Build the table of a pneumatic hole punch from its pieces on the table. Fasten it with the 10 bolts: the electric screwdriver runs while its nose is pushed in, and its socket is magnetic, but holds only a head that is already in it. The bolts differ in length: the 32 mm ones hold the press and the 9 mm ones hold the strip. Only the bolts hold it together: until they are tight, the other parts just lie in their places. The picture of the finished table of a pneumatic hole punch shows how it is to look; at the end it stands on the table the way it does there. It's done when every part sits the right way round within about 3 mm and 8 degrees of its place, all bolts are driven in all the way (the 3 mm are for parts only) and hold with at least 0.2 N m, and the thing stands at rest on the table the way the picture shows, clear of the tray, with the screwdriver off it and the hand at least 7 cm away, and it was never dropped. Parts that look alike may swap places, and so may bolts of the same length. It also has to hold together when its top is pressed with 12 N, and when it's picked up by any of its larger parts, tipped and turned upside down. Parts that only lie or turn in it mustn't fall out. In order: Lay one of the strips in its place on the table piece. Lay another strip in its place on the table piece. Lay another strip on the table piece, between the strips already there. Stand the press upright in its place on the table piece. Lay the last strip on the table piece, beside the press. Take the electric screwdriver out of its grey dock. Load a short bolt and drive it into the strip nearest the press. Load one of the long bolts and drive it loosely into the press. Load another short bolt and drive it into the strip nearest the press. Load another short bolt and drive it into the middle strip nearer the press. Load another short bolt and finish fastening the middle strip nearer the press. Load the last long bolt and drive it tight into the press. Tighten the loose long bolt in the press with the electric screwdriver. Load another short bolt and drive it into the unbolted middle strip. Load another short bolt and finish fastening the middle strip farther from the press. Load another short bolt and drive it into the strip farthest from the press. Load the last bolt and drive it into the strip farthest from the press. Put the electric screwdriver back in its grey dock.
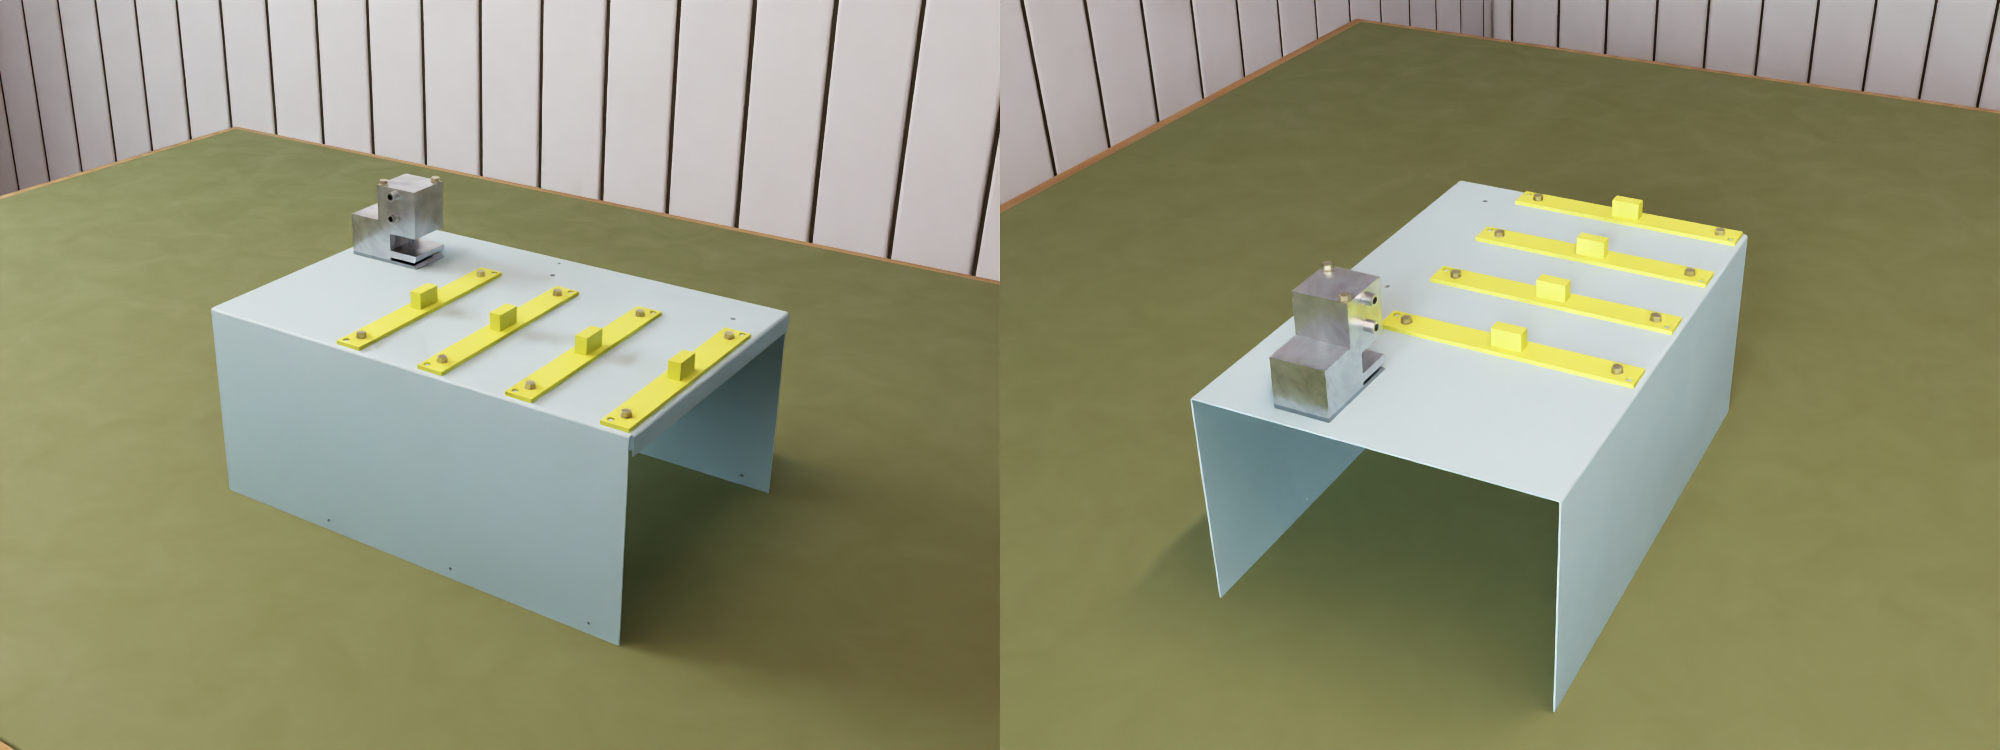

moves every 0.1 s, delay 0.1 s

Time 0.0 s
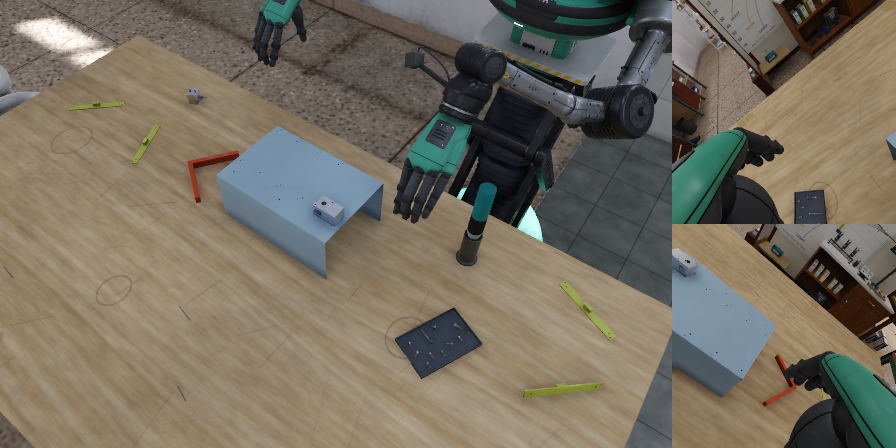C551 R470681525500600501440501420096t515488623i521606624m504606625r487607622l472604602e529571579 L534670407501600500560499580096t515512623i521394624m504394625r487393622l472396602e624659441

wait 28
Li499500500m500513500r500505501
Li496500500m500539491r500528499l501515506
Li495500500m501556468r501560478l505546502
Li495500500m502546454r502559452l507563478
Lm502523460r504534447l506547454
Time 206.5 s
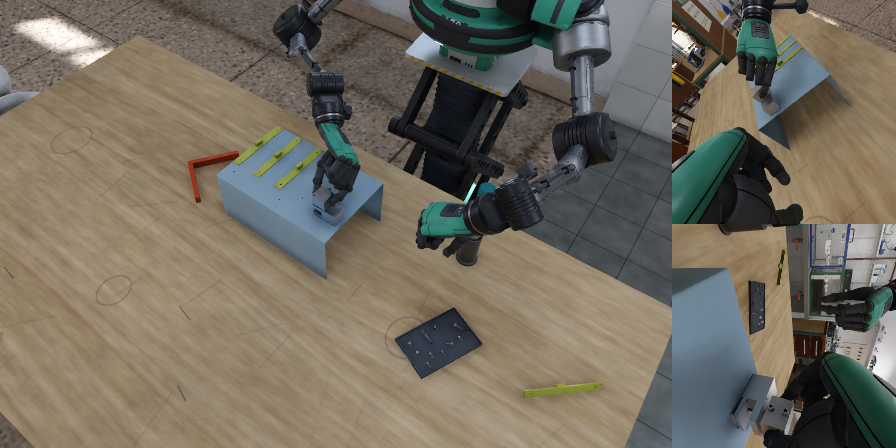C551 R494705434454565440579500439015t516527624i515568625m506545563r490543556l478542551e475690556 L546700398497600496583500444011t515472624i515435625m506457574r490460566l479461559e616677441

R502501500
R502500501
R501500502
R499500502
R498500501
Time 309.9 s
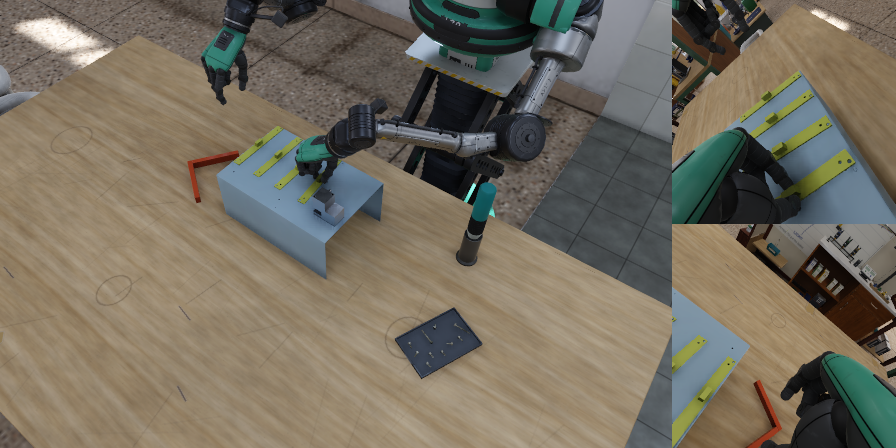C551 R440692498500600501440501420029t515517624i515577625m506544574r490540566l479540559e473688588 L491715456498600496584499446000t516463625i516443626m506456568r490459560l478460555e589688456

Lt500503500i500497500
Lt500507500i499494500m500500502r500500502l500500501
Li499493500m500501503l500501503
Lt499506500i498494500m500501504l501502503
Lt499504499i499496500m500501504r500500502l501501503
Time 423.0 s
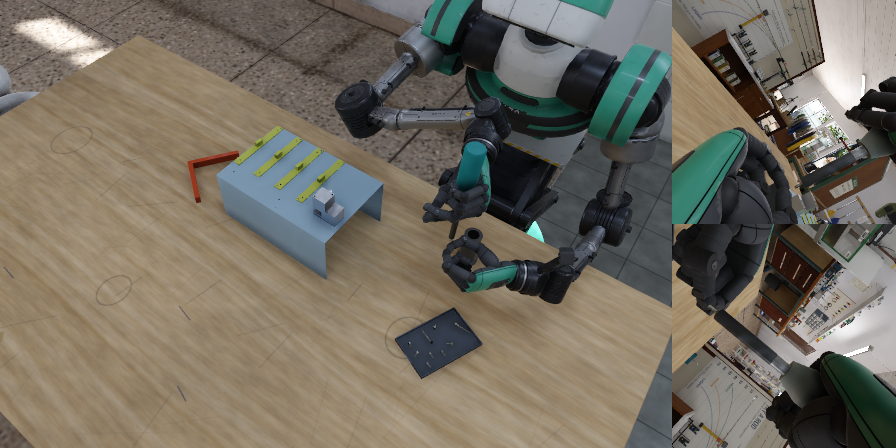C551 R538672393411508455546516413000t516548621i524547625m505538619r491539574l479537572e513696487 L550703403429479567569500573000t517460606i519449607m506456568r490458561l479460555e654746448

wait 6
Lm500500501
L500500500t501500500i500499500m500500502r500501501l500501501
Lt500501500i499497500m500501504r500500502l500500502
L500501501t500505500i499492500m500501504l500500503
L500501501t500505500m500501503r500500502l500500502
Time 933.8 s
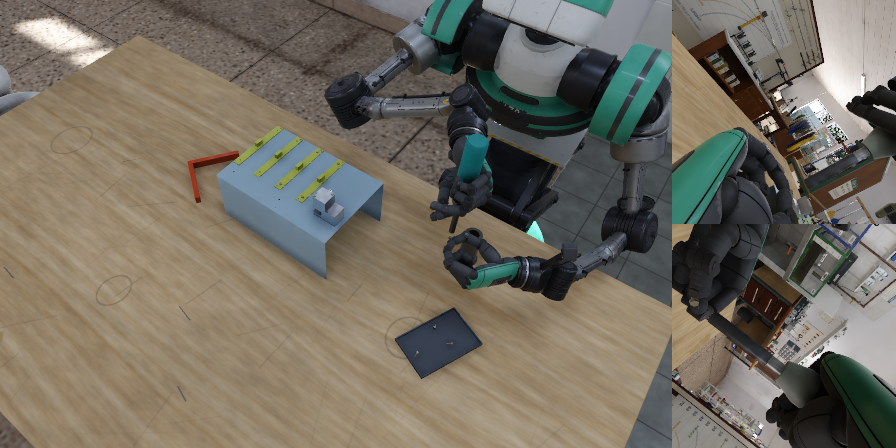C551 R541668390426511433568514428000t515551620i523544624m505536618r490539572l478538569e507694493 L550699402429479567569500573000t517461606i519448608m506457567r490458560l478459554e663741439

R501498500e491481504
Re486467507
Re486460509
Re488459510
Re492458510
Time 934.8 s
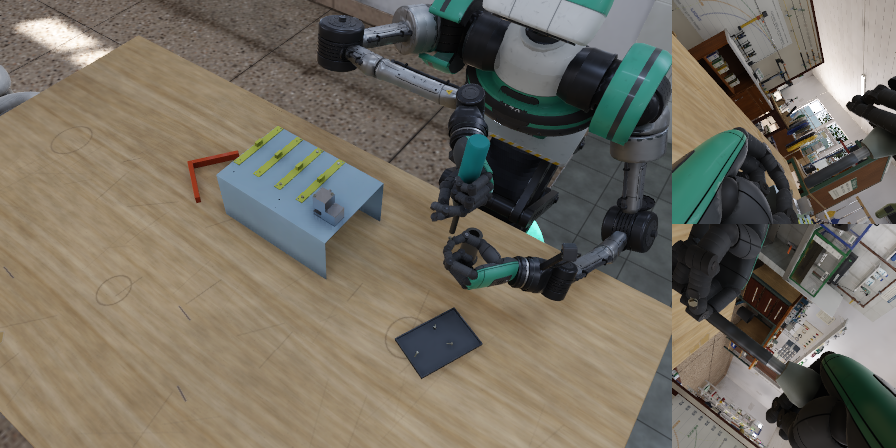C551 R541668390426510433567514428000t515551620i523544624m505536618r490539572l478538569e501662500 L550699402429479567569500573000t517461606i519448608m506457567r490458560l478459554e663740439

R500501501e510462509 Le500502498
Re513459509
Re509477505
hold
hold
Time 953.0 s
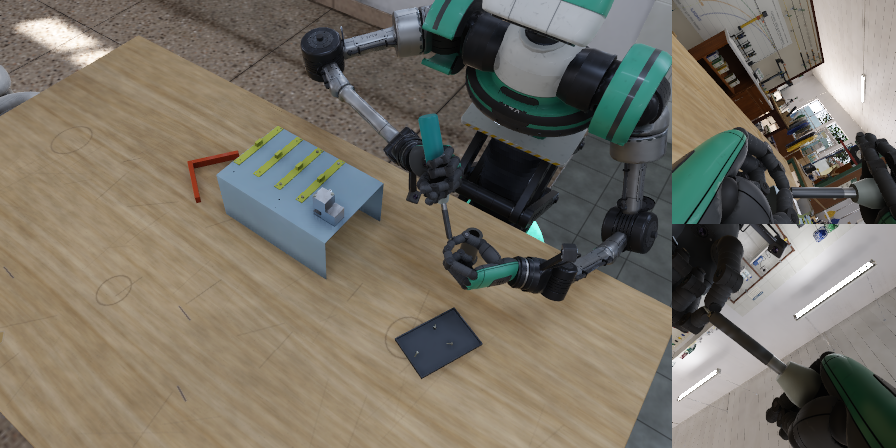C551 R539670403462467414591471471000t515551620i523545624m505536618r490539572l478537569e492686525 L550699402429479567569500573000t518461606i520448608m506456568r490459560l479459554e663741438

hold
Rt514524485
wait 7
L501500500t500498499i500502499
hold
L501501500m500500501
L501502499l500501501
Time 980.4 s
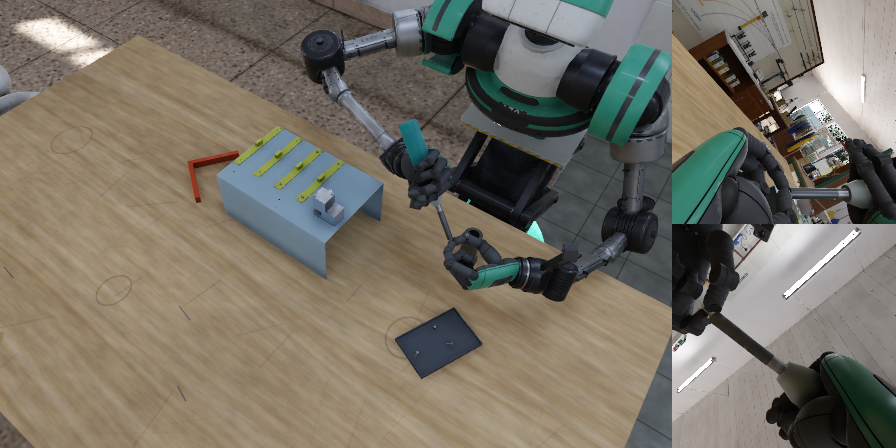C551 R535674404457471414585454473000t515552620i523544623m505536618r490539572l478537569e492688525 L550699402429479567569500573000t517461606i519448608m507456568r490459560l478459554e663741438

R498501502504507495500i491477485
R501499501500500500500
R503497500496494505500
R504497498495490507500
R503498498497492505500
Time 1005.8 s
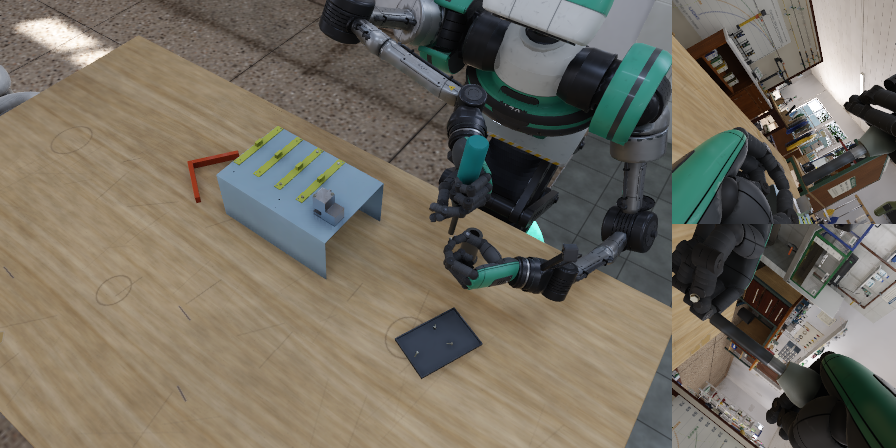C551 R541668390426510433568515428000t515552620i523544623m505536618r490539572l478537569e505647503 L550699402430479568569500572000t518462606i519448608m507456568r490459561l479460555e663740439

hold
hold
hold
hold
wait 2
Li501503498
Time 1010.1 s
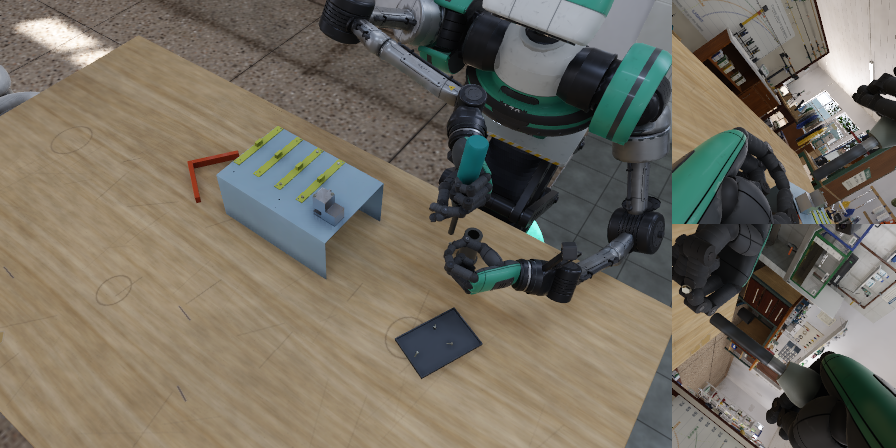C551 R540668390426510433568515428000t515552620i523544623m505536618r490539572l478537569e505647503 L551704401428492569569500572000t518462606i520448608m507456568r490459560l479460555e666738435

L509526496482501481500
L507526494482501481500
L503526491482500481500
L499526487482500481500
L495526482482501481500
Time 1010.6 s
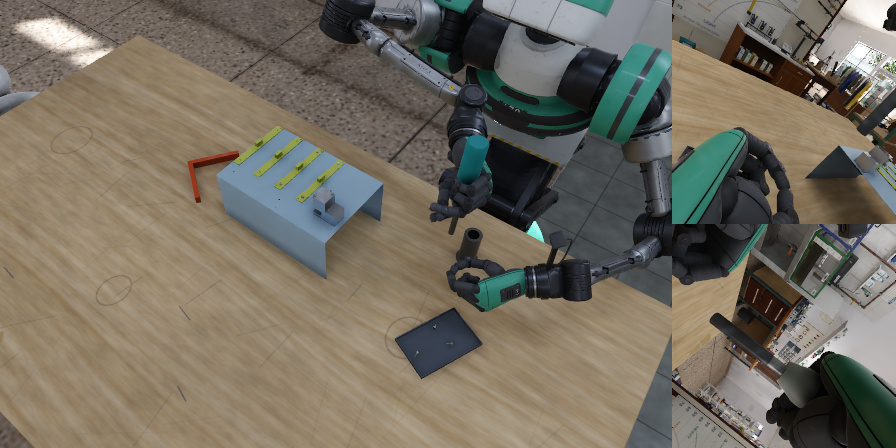C551 R541668390426510433568515428000t515552620i523544623m505536618r490539572l478537569e505647503 L554720398434536565570500571000t518462606i520448608m507456567r490459560l479459554e673729426

L491525477482501481500
L488525474482500481500
L485527471482500481500
L484528471482500481500
L486525472483500482500
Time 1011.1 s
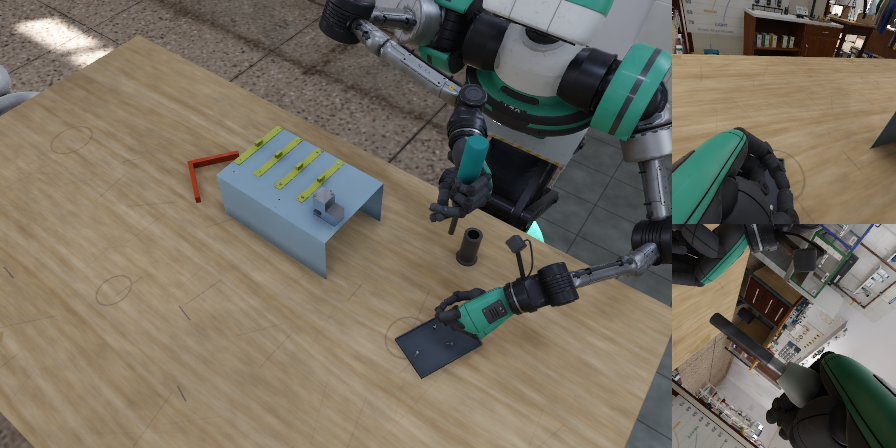C551 R541668390426510433568515428000t515552620i523544623m505536618r490539572l478537569e505647503 L550734387450571550571499571000t518462606i520448608m507456567r490459560l479459554e664722416

L490520476485500485500
L494515485489500489500
L497511493494500494500
L499508498497500498500
L500507500
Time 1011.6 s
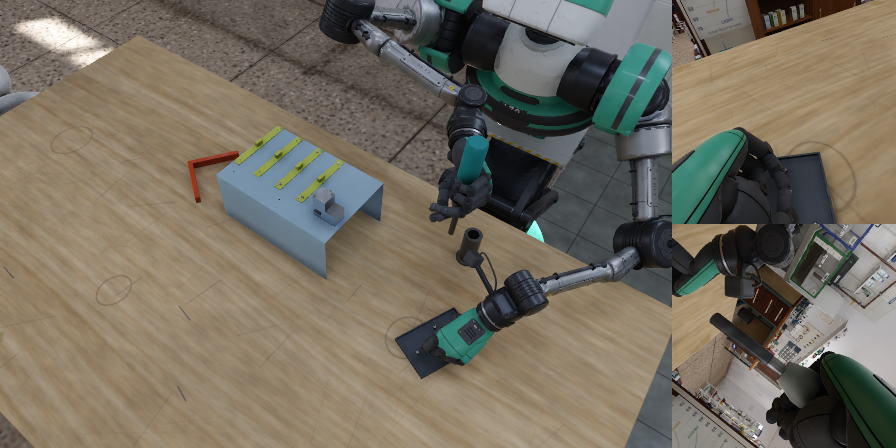C551 R540668390426510433568515428000t515552620i523544623m505536618r490539572l478537569e505647503 L546747375472591530571498570000t518461606i520448608m507456567r490459560l479459554e653719412

L500507502
L500505502500499500500
L500502501
hold
hold
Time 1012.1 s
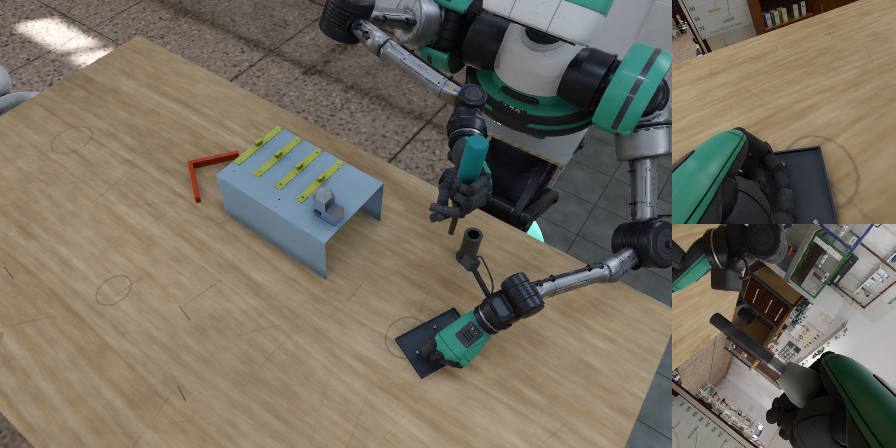C551 R540668390426510433568515428000t515552620i523544623m505536618r490539572l478537569e505647503 L545750375472592529571499571000t518461606i520448608m507456567r490459560l479459554e653720413

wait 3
L500500500
L500501499
L501502499
hold
L501502500
L500502500
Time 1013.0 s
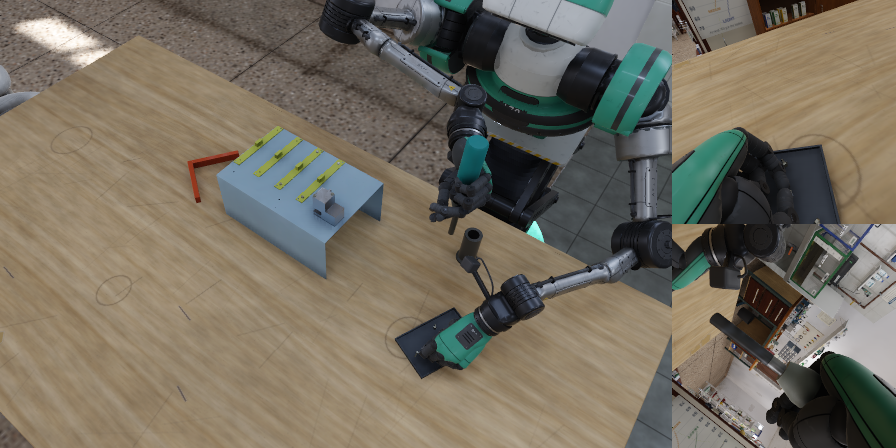C551 R540668390426510433568515428000t515552620i523544623m505536618r490539572l478537569e505647503 L546751374472592529571499571000t518461606i520448608m507456567r490459560l479459554e653720413

L500502501
L500502500
hold
L500499501
L500499501
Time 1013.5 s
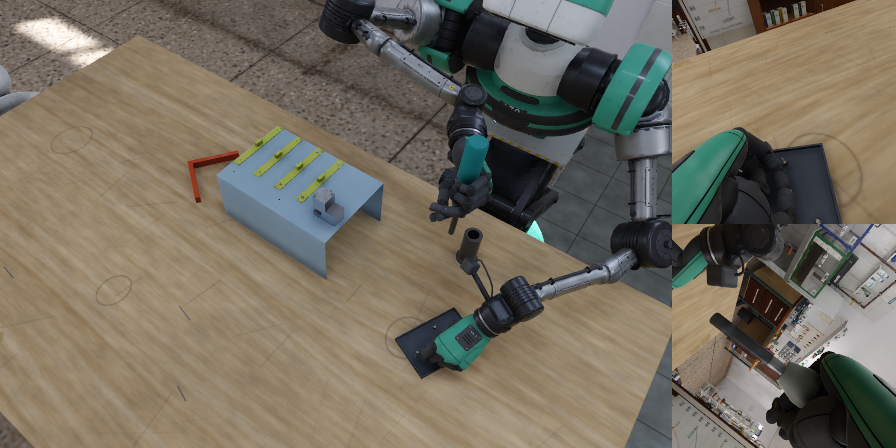C551 R541668390426510433568515428000t515552620i523544623m505536618r490539572l478537569e505647503 L545752374472592529571499571000t519461606i520449608m507456567r490459560l479459554e653720413

hold
hold
Lt500497499
hold
hold
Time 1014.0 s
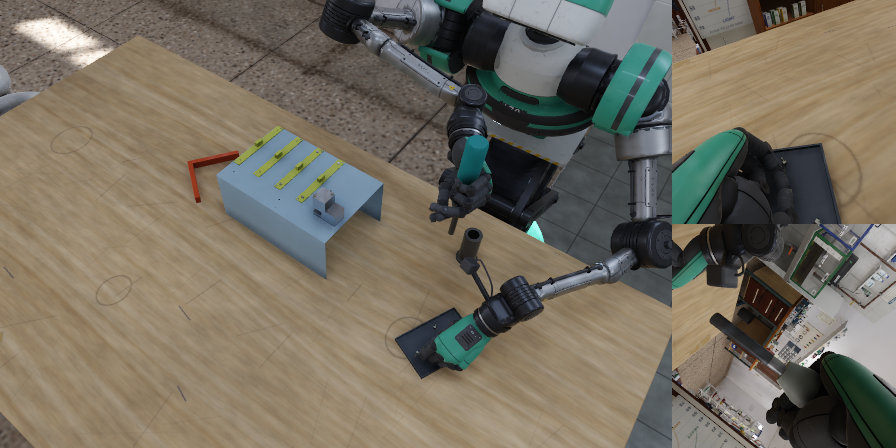C551 R541668390426510433568515428000t515552620i523544623m505536618r490539572l478537569e505647503 L545752374472592529571499571000t518461606i520449608m507456567r490459560l479459554e653720413

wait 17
Li500503498
hold
hold
hold
Lt500497498
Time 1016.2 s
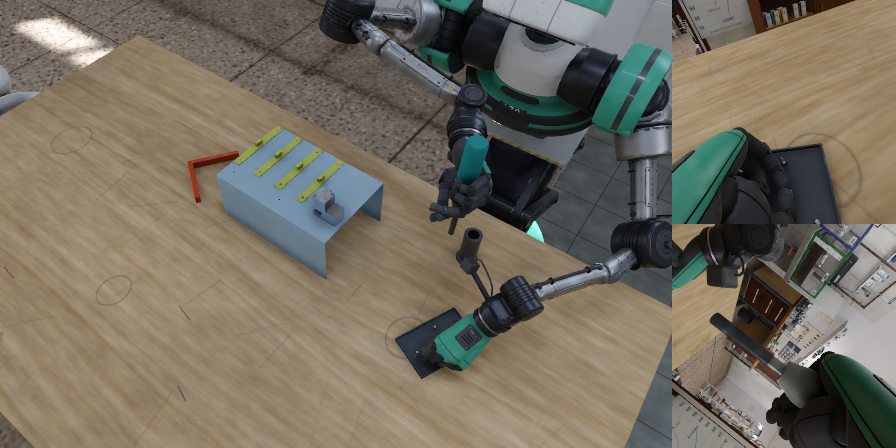C551 R541668390426510433568515428000t515552620i523544623m505536618r490539572l478537569e505647503 L545752374472592529571499571000t518461607i519448608m507456567r490459560l479459554e653720413

hold
hold
hold
hold
hold
hold
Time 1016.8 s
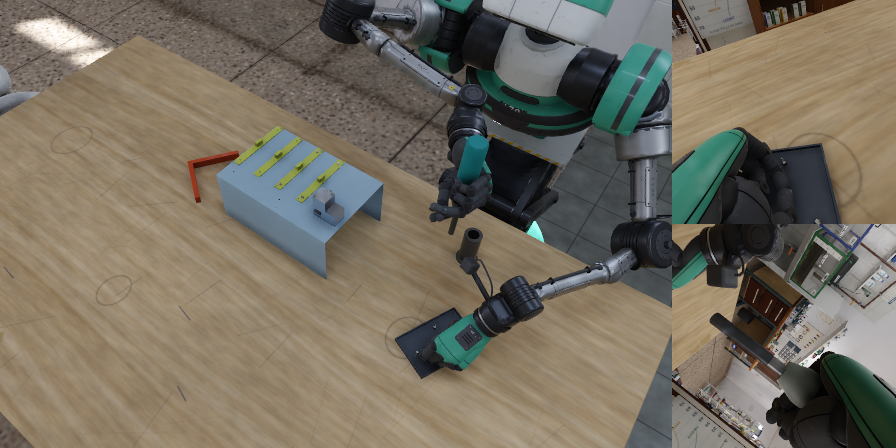C551 R541668390426510433568515428000t515552620i523544623m505536618r490539572l478537569e505647503 L545752374472592529571499571000t518461606i519448608m507456567r490459560l479459554e653720413

hold
L501500499
L502500498
L502500498
L502500499t500498499i500502499
Lt500499500i500501500
Lt500501500i500499500
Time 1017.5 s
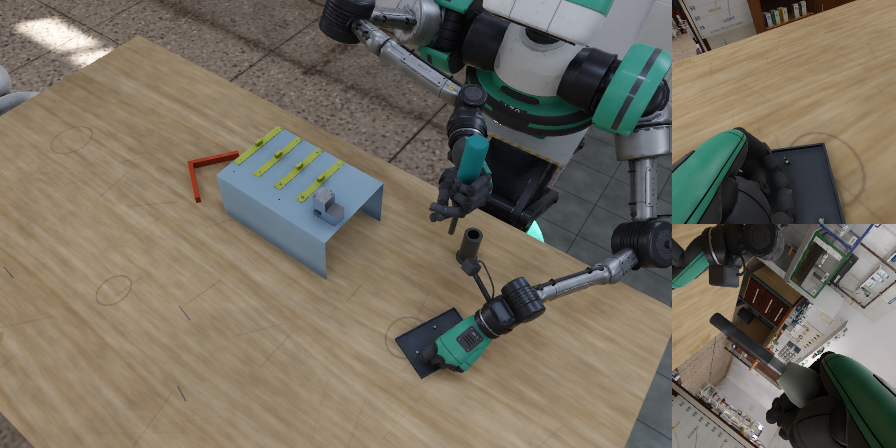C551 R541668390426510433568515428000t515552620i523544623m505536618r490539572l478537569e505647503 L546752373472592529571499571000t518462606i519449608m507456567r490459560l479459554e653720413

Lt500502500i500498500
Lt500503500i500497500
Lt500504500i499497500
Lt500504500i499494500m500500502r500500502l500500502
Lt499501500m500501504r500501503l500502503
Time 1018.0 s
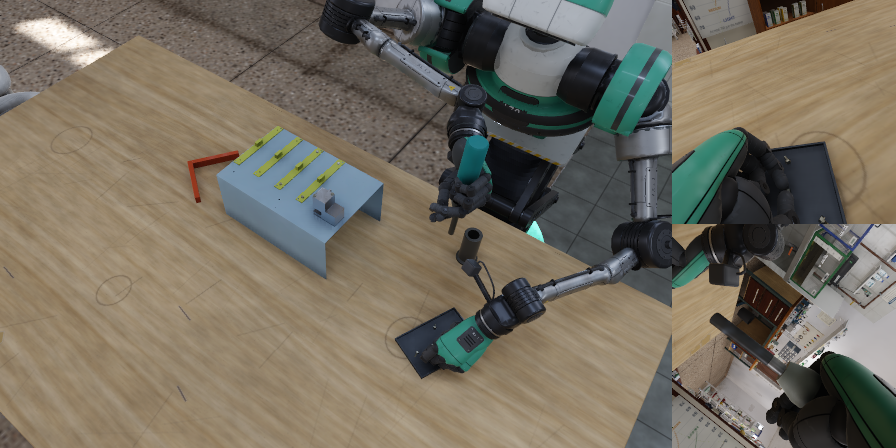C551 R540668390426510433568515428000t515552620i523544623m505536618r490539572l478537569e505647503 L546752373473592529571499571000t518464606i519446608m507456567r490459560l479459554e654720413

Lr500501504l500501504
Lm500501503l501501503
Li500499500m499500502r500500502
Lm499500502r500500502
Ll500500501
Lm500499502
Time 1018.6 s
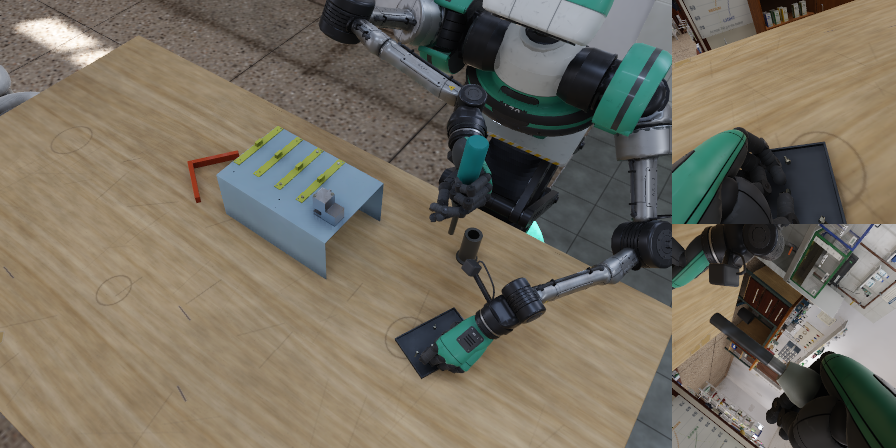C551 R541668390426510433568515428000t515552620i523544623m505536618r490539572l478537569e505647503 L546752373472592529571499571002t517465606i518440608m506457573r490460566l479461559e654720413

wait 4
L500498500
L500494500
L501488500499500499500
L503481499495500495500
L505477498492500492500
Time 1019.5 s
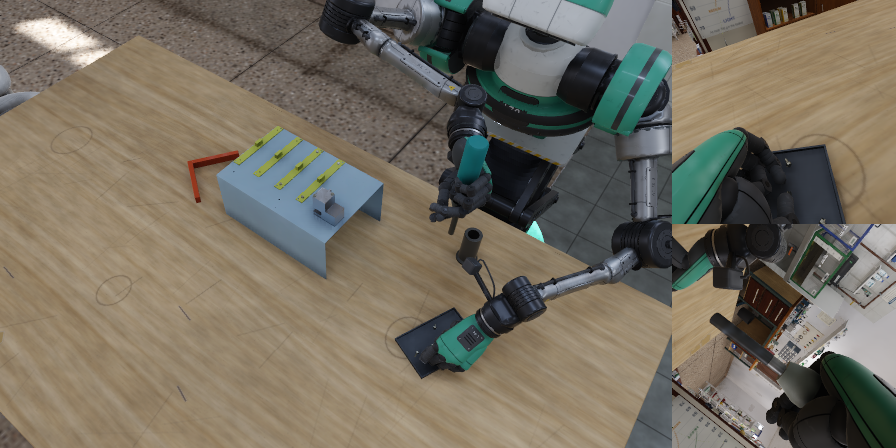C551 R540668390426510433568515428000t515552620i523544623m505536618r490539572l478537569e505647503 L546750373473592529571499571002t517465606i518440608m506456574r490460566l479461560e653719412

L505479497491500491500
L504485497492500492500
L502492498495501495500
hold
L500499500500500499500
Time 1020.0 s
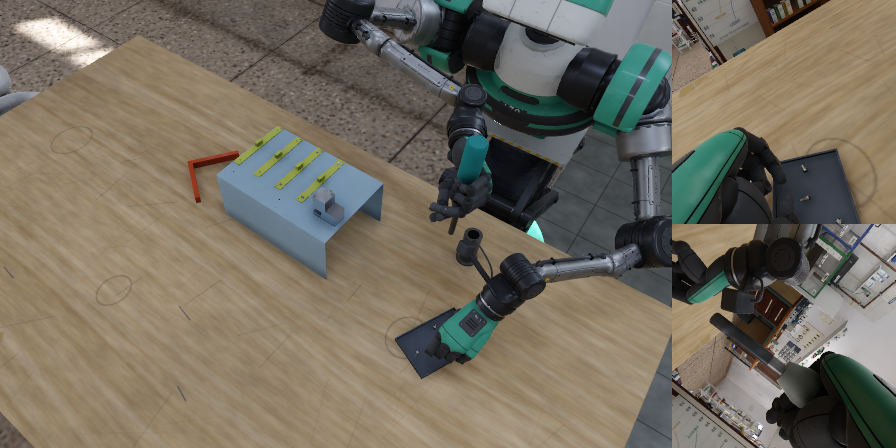C551 R540668390426510433568515428000t515552620i523544623m505536618r490539572l478537569e505647503 L549742371485597516571499571002t517465606i518440608m506456574r490460566l479461560e652715409

hold
hold
hold
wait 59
L500501501500502500500
L499503502500506500500
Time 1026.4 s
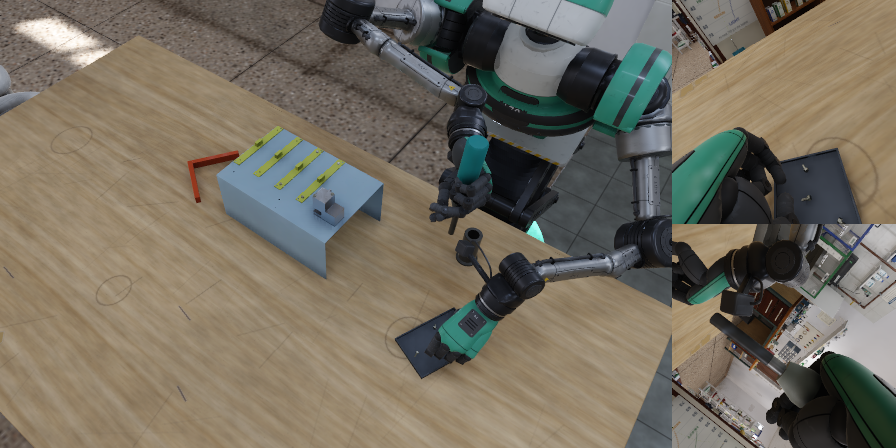C551 R541668390426510433568515428000t515552620i523544623m505536618r490539572l478537569e505647503 L549742371486598516571499571002t517465606i518440608m506456574r490460566l479461560e652714409

L498508502500510500500
L496511502500513501500
L496514502500514501500
L496515502500514500500
L498514502499510500500
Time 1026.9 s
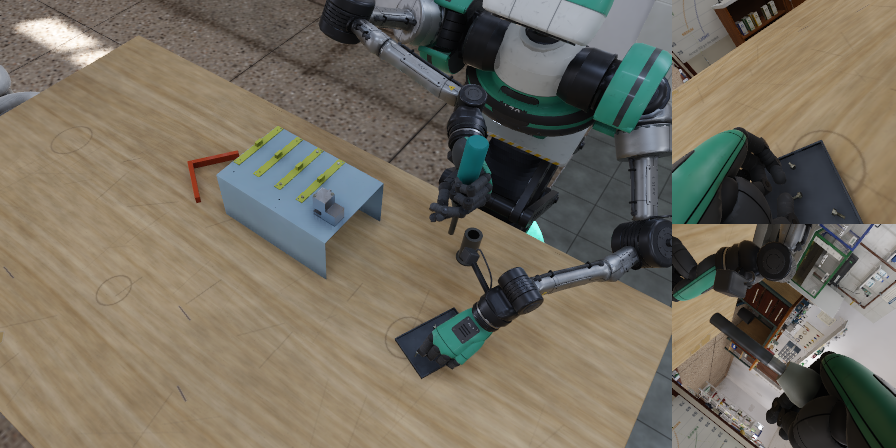C551 R541668390426510433568515428000t515552620i523544623m505536618r490539572l478537569e505647503 L547747372489598519584499555002t517465606i518440608m506456574r490460566l479461560e650715409

L499512502499505500500
L500508502500502500500
hold
L500500500
hold
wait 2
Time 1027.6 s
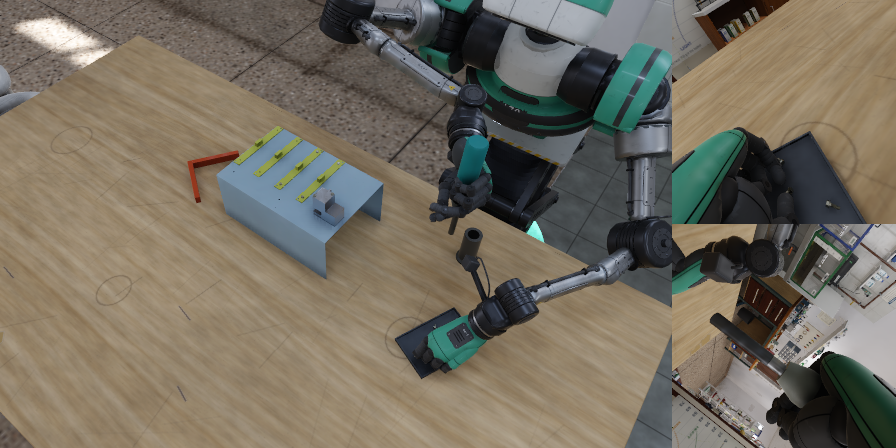C551 R541668390426510433568515428000t515552620i523544623m505536618r490539572l478537569e505647503 L547752373490598519588499548002t517465606i518440608m506456574r490460566l479461560e649716410

hold
L501500500
L501501500
L501503500
L500503500
L500503501
L500499501
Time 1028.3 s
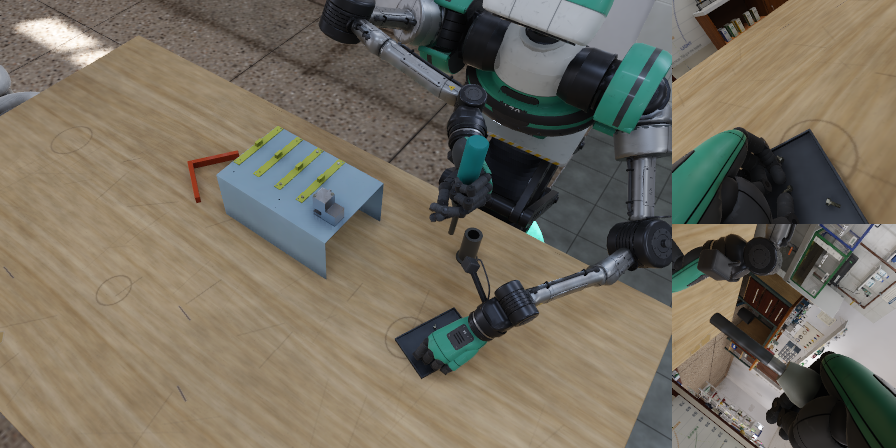C551 R541668390426510433568515428000t515552620i523544623m505536618r490539572l478537569e505647503 L547753372490598519588499548002t517465606i518440608m506456574r490460566l479461560e649716410

hold
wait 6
L501501500
L501503500t500499500i500502500
Lt500496500i500505500
hold
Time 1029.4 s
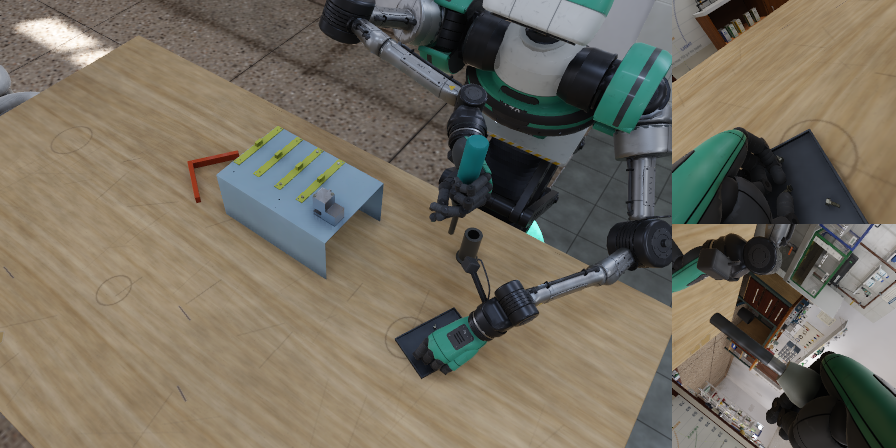C551 R541668390426510433568515428000t515552620i523544623m505536618r490539572l478537569e505647503 L547753372490598519588499548001t517465606i518441608m506456574r490460566l479461560e649716410

Li500505500
L500503501i500505500
Li501504500
Lt500498500
Lt500502500i500500501
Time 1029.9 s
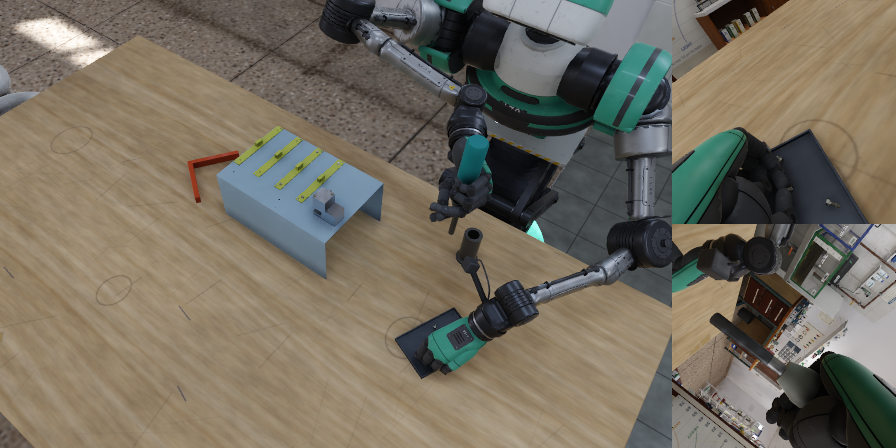C551 R541668390426510433568515428000t515552620i523544623m505536618r490539572l478537569e505647503 L547753372490598519588499548000t517461606i519447607m506457574r490460566l479461560e649716410

Lt500499499i500501499m500500499r500500499l500500499
Lt500498498i500503498m500500497r500500497l500500497
L501502501l501500497
L501498501t500498499m500500497r500500497
L501494501t500498500i500503499m500500497r500500497l501499497
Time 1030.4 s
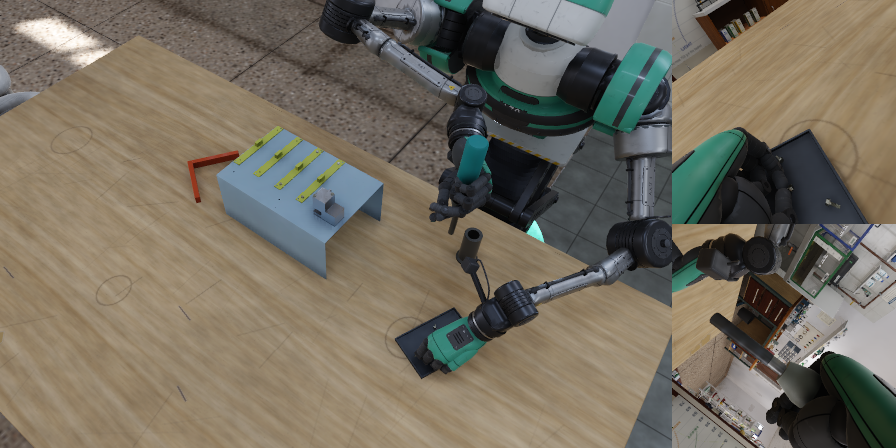C551 R540668390426510433568515428000t515552620i523544623m505536618r490539572l478537569e505647503 L547753372490598519588499548000t517461605i519448607m506456572r490460563l479461557e649716410

L501489501t500499500i500502499m500500497
L501487501m500500497r500499498
L500488500i500502499l500499499
L500490500r500499499
hold
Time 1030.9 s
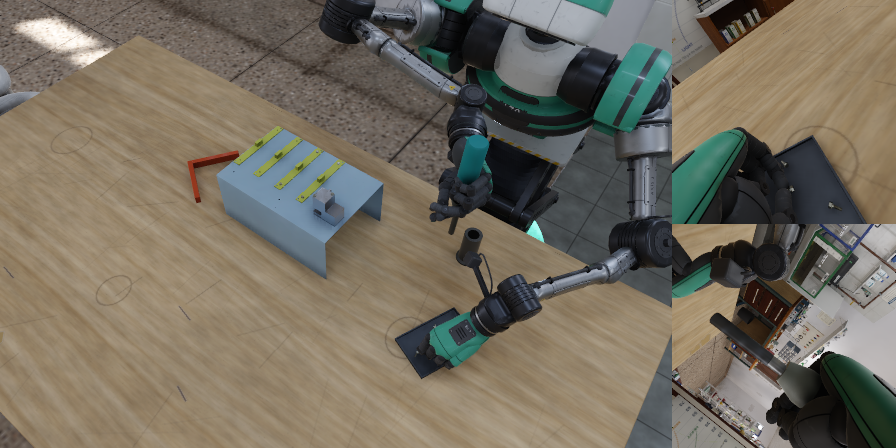C551 R541668390426510433568515428000t515552620i523544623m505536618r490539572l478537569e505647503 L547748372490598519587499548000t517461605i519448607m506456567r490459560l479460554e649715410

hold
hold
hold
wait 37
Re495515497
Re491530494
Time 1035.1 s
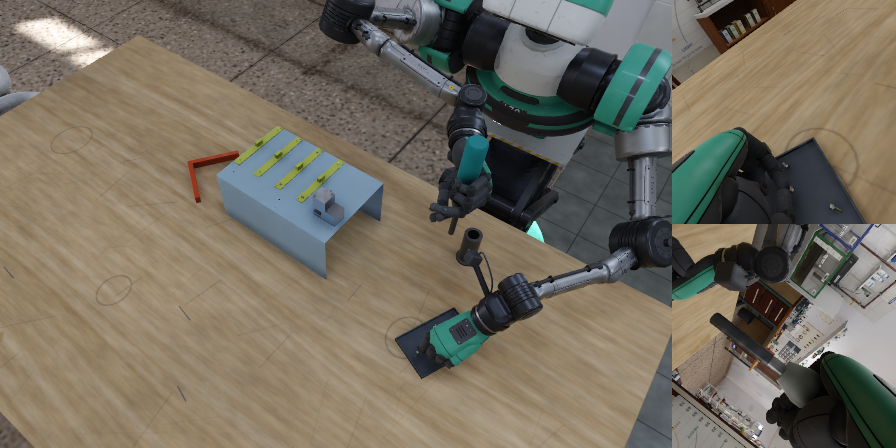C551 R541668390426510433568515428000t515552620i523544623m505536618r490539572l478537569e505647503 L547748373490598519588499548000t517461605i519448607m506456567r490459560l479459554e649715409

Re491539492 Le500499500
R500499500e493539492
Re497536493 L499495500
Re499542491
Re502540492
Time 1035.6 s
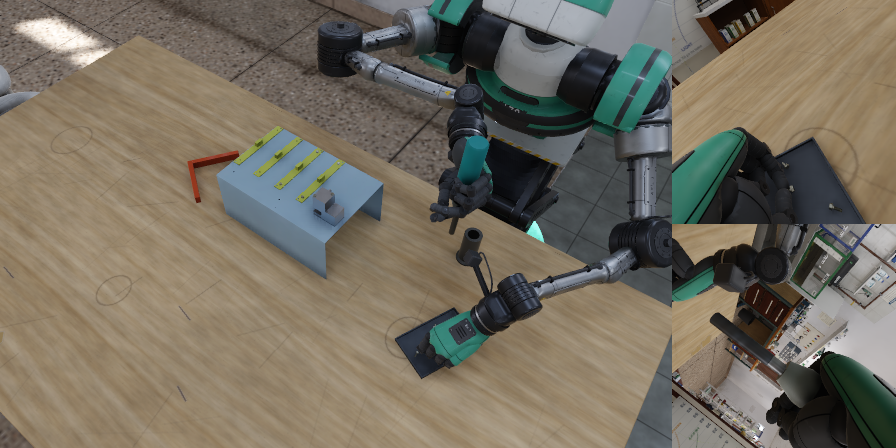C551 R541668390427511433568515428000t515552620i523544623m505536618r490539572l478537569e501665500 L547748373491598520588499548000t517461605i519448607m506456567r490459560l479459554e649715409

Re505540491
Re508540491
Re511540491
Re513537492
R501499501
